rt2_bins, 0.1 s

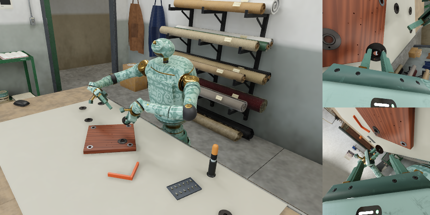R 504 -143 173, 0 95 -32, -58 -27 -77, 74. L 475 47 127, 0 -68 -73, -56 -61 57, 27. Base. Camera 1249 1229 863, -61 -67 -42, -75 66 4

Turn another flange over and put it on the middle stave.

0 136 111 123 113 121 132 83 129 130 119 158 137 151 255 128 128 128
